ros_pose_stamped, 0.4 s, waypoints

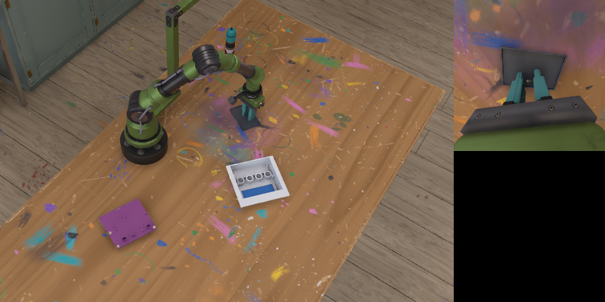R 230 343 15, 0 0 -100, -98 21 0, 21. Camera 841 -889 1657, -29 51 -81, 83 56 6
pose: {position: {x: 0.2296, y: 0.3435, z: 0.0151}, orientation: {x: 0.629, y: -0.778, z: 0.002, w: 0.001}}
gripper: {position: 0.0215}

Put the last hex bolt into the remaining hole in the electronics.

pose: {position: {x: 0.2301, y: 0.3440, z: 0.0143}, orientation: {x: 0.625, y: -0.780, z: 0.002, w: 0.001}}
gripper: {position: 0.0075}
